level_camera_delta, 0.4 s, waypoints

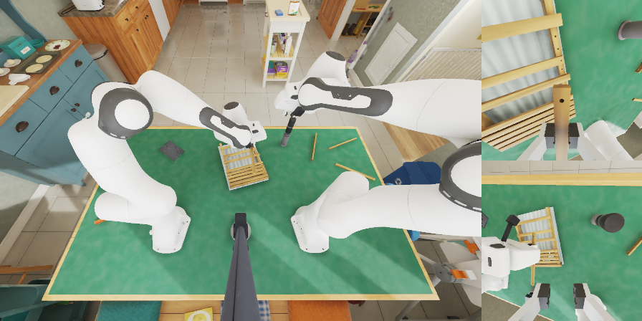R 231 551 574, -27 96 7, 96 27 10, 27. L 58 745 526, 35 93 -10, 93 -35 8, 14. Head 0 60. Camera 1656, 0 87 50, 100 0 0

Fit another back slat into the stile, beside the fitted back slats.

R473500500488544519500 L493482541473461481486 E500500
